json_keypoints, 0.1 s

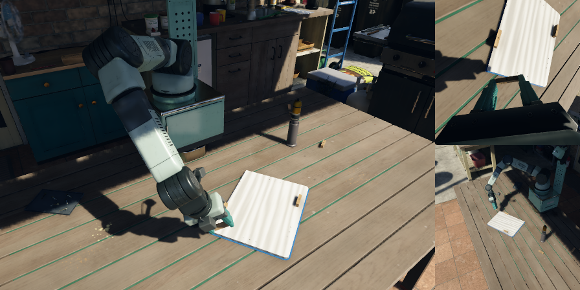R 471 -152 76, -5 52 -86, 47 77 44, 46. Camera 930 -479 697, -69 47 -55, 56 83 1
{"arm": {"points": [476.9, -214.2, 178.6, 455.6, -177.7, 61.6, 486.5, -127.1, 90.3]}}

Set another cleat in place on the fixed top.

{"arm": {"points": [497.4, -198.4, 175.3, 466.5, -156.5, 63.6, 499.8, -116.3, 83.4]}}
